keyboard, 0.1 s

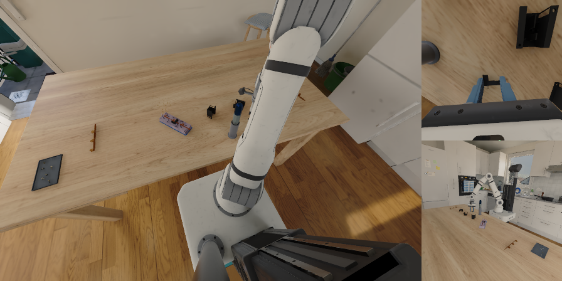R 223 607 506, 0 100 0, 36 0 93, 33. Base. Camera 1397, 0 86 51, 100 0 0

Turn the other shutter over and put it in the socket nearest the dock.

> a14 r7 w1 x3
